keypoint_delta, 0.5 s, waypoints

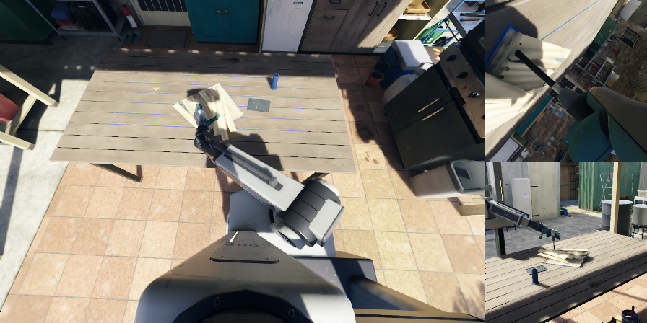R -182 733 578, 49 13 86, -87 11 48, 93, tips 15 -10 122, 21 104 119, 4 105 123, -12 105 120, -28 101 98. Base. Camera 884, 0 93 36, 100 0 0

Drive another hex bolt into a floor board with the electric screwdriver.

R500500500430509539571491461t514550497i499437482m501444485r501454498l501479507 B500500500
